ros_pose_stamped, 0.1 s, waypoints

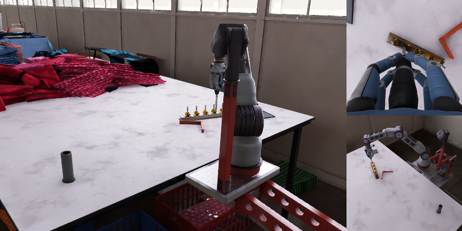R 832 -435 181, 0 1 -100, -12 99 1, 5, tips 19 -11 146, 18 10 145, -18 10 145, -18 -12 146. Base. Camera -368 975 635, 71 -63 -33, -66 -75 2
pose: {position: {x: 0.8323, y: -0.4353, z: 0.1814}, orientation: {x: 0.060, y: -0.998, z: -0.004, w: 0.000}}
gripper: {position: 0.0048}
thumb: {thumb_x: 0.0188, thumb_y: -0.0106, thumb_z: 0.1457}
index: {index_x: 0.0184, index_y: 0.0101, index_z: 0.1453}
middle: {middle_x: -0.0184, middle_y: 0.0104, middle_z: 0.1454}
ring: {ring_x: -0.0184, ring_y: -0.0116, ring_z: 0.1456}
base: {forward: 0.0000, left: 0.0000, turn_left: 0.000}

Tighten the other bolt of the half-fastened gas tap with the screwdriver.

pose: {position: {x: 0.8323, y: -0.4351, z: 0.1817}, orientation: {x: 0.060, y: -0.998, z: 0.004, w: 0.002}}
gripper: {position: 0.0000}
thumb: {thumb_x: 0.0157, thumb_y: 0.0051, thumb_z: 0.1379}
index: {index_x: 0.0264, index_y: -0.0119, index_z: 0.1334}
middle: {middle_x: -0.0104, middle_y: -0.0125, middle_z: 0.1324}
ring: {ring_x: -0.0104, ring_y: 0.0123, ring_z: 0.1328}
base: {forward: 0.0000, left: -0.0003, turn_left: 0.000}
